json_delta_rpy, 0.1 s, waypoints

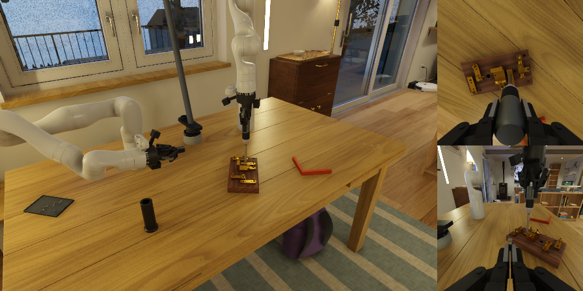R 328 -234 171, -2 99 -15, 100 2 1, 2. L 401 41 224, 2 0 -100, -63 78 -1, 31. Camera 1186 -616 687, -73 49 -48, 57 82 -3

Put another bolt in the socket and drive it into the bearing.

{"right": {"position": {"x": 4.3, "y": 28.6, "z": 1.6}, "rotation": {"roll": 2.1, "pitch": 0.1, "yaw": -1.0}, "grip": 0.00}, "left": {"position": {"x": -0.6, "y": 0.3, "z": -3.9}, "rotation": {"roll": -0.1, "pitch": 0.3, "yaw": 0.7}, "grip": 0.00}}
